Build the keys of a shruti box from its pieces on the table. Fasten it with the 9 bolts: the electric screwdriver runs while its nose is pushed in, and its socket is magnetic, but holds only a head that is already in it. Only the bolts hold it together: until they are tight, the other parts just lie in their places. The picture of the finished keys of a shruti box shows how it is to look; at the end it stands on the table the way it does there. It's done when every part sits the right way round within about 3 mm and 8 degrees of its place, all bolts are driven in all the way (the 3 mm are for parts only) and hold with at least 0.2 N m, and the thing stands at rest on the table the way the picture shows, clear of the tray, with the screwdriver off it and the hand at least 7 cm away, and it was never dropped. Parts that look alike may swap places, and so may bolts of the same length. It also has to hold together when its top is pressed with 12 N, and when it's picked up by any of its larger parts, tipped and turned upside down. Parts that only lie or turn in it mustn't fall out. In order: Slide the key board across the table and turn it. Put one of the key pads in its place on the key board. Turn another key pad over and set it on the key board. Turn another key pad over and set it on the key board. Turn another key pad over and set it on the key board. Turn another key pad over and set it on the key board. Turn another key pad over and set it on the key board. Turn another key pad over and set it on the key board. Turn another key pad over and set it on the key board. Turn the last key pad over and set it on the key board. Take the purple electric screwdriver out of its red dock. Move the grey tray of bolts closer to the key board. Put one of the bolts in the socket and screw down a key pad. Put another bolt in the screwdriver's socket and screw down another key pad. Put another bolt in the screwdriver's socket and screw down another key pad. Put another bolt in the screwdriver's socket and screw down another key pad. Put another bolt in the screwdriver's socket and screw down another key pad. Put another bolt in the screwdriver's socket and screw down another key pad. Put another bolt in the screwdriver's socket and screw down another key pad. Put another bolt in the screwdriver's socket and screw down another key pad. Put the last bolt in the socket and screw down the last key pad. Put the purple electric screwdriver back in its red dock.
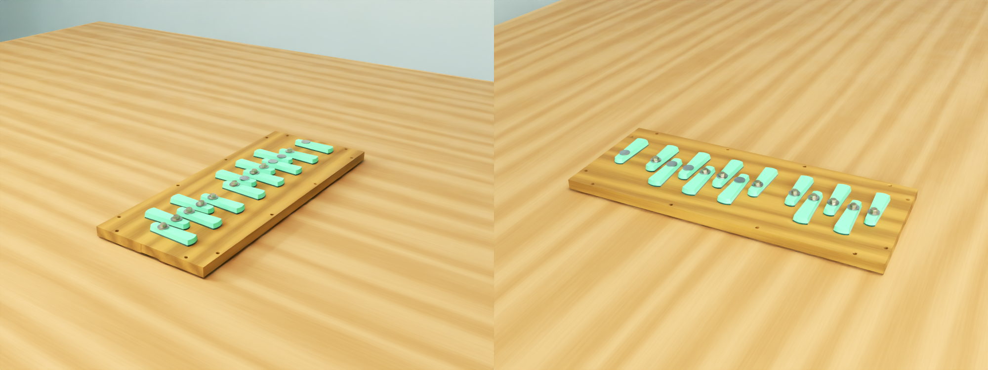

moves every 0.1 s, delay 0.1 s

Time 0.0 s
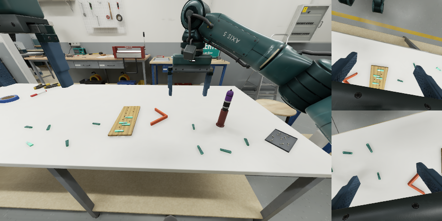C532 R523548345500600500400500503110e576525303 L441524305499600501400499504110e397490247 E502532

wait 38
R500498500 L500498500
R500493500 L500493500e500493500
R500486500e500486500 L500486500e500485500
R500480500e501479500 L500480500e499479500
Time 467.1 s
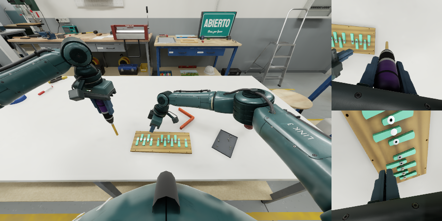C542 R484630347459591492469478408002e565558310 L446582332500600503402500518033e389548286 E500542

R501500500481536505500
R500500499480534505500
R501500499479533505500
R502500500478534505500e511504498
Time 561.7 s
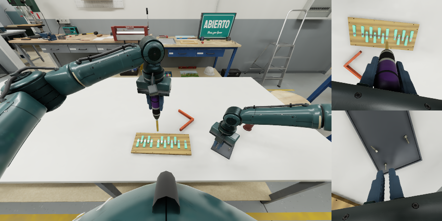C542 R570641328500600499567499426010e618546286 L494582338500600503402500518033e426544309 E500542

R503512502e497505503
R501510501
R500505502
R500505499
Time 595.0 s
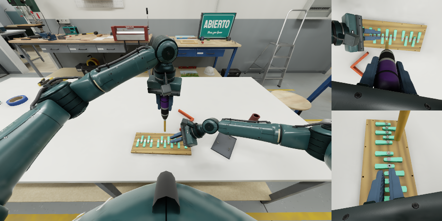C542 R516633335430571512485469594010e612566287 L503582337500600503402500518033e436551311 E500542

R553501508515478481500 L500499500
R554501507514477482500
R553501506512476482500
R552501506511475482500e508486495
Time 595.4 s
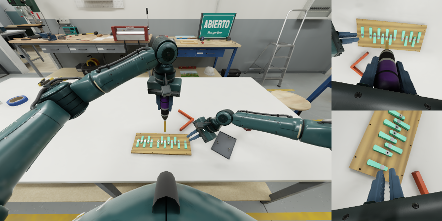C542 R540634338449585509445460573010e618561283 L503582337500600503402500518033e436552311 E500542

R553501508510474482500
R553502510508474483500
R553502510506473484500
R553500509505472483500e502491500
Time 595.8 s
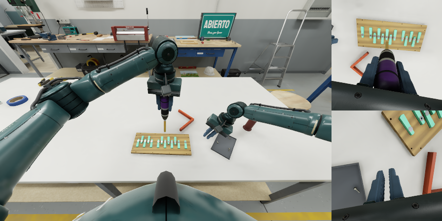C542 R566635342472596504410472534010e621556281 L503582337500600503402500518033e436552311 E500542

R554500508503472483500
R553500508502472484500
R546502507501476487500
R535506506500482490500
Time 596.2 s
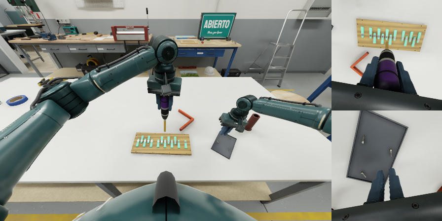C542 R587634345492600501400492498010e621553281 L503582337500600503402500518033e436551311 E500542

R521508504499488493500
R508507501e496499505
R501504500500498499500
R500501501
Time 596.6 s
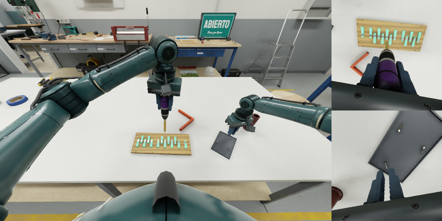C542 R595638347500600499401500483010e620554282 L503582337500600503402500518033e436552311 E500542

hold
hold
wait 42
R500501499
R500503498
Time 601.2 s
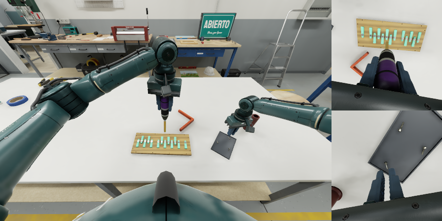C542 R595638347500600500402500483010e620554282 L503582337500600503402500518033e436552311 E500542

R500506495
R501509493
R502511492
R501512494
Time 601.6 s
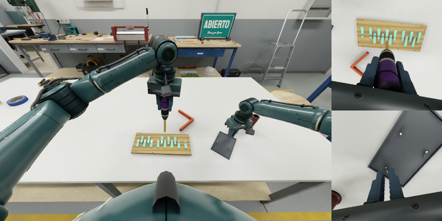C542 R595641345500600500401500483010e621555281 L503582337500600503402500518033e436552311 E500542

R500511496500499500500
R500507499
R500504500
hold
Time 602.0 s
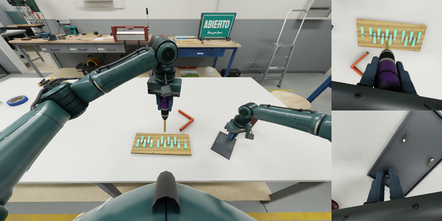C542 R595645343500600500402500482010e621557281 L503582337500600503402500518033e436552311 E500542

hold
R500500500500500500497
hold
hold
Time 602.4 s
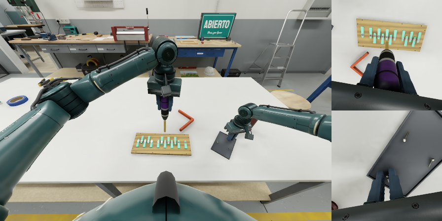C542 R595646343500600500402500482007e621557281 L503582337500600503402500518033e436552311 E500542

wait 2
R499499497
R497498494
R497499494
R497501495
